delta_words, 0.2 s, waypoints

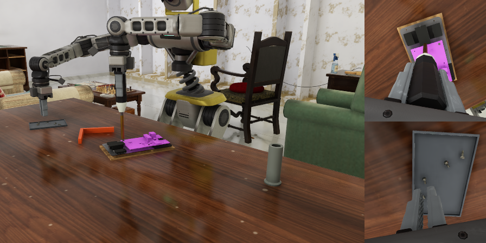R -588 385 1426, 0 100 0, 66 0 -75, 8. L -199 225 1118, 0 100 0, 4 0 100, 34. Base. Camera 1194, 0 28 96, 100 -2 0

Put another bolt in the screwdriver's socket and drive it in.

R down 4 open 1 L right 0 tipaway 0 close 33 B500500500
